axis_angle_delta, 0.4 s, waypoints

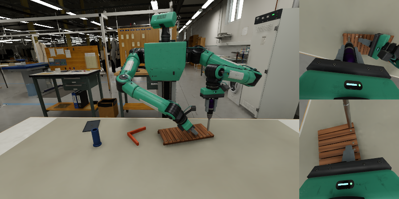R 543 220 37, -24 62 -74, 93 36 0, 0. L 531 291 184, 1 0 -100, 27 -96 0, 29. Base. Camera 1316 118 515, -92 -20 -33, -19 98 -4

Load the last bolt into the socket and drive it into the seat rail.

right position: 0.0 -0.3 1.6; rotation: -1.00 0.05 -0.04 0.4; gripper: 0.2
left position: 0.1 0.1 1.5; gripper: 0.0
base: 0.0 0.0 0.0
